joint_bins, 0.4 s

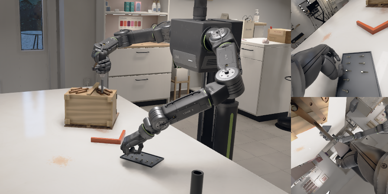R joints 67 62 -80 108 -32 29 8, 530 -104 285, 78 60 -15, -62 75 -22, 0, tips 13 41 101, 18 45 104, 4 30 99, -11 39 103, -24 40 91. L joints 51 56 -80 79 98 -29 -17, 534 275 24, -11 -20 -97, -88 47 0, 3, tips 15 -28 90, 15 -51 91, 6 -37 62, -9 -34 55, -18 -33 50. Torso joints 747. Base. Camera 1152 1484 622, -47 -84 -26, -88 48 4

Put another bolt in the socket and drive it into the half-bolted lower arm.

130 129 127 130 127 127 130 0 128 128 128 128 129 128 128 128 128 128 128 128 128 128 128 128 128 128 128 128 128 128 12 128 128 128 128 128 128 128 128 128 128 128 128 128 128 128 128 128 128 128
